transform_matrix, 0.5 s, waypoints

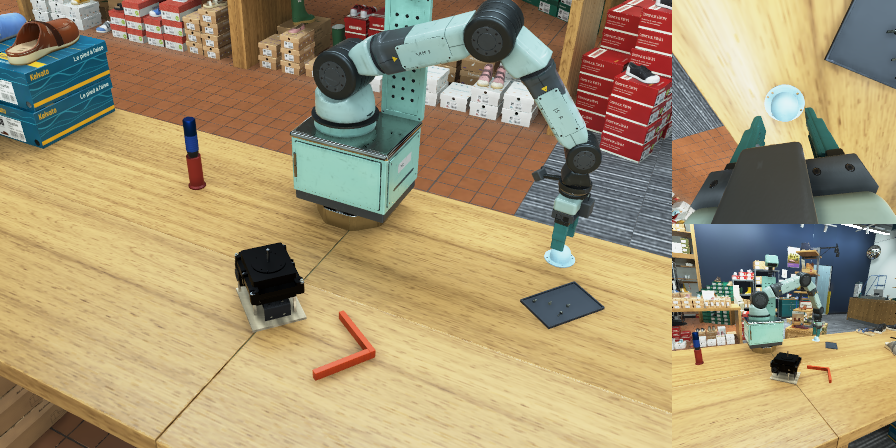R -45 516 59, 0 0 -100, 99 -12 0, 58. Camera 1320 670 973, -72 -40 -57, -48 88 0
matrix: 0.123 0.992 -0.001 -0.045 0.992 -0.123 0.003 0.516 0.003 -0.002 -1.000 0.059; gripper: 0.058

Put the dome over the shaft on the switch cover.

matrix: 0.123 0.992 -0.001 -0.043 0.992 -0.123 0.003 0.519 0.003 -0.001 -1.000 0.017
